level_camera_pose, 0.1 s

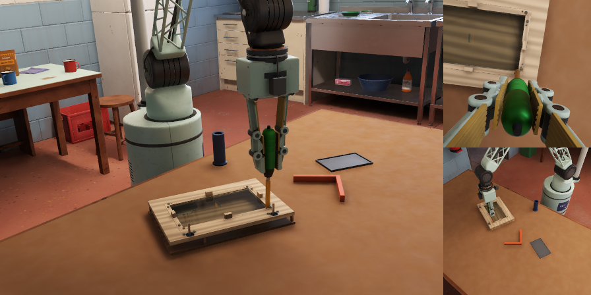R 89 413 1010, 0 100 0, 94 0 35, 31. Base. Camera 574, -2 35 94, 100 5 0
R522603503500600500594500535031 B500500500

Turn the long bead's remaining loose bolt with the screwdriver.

R522604503499600500594501535020
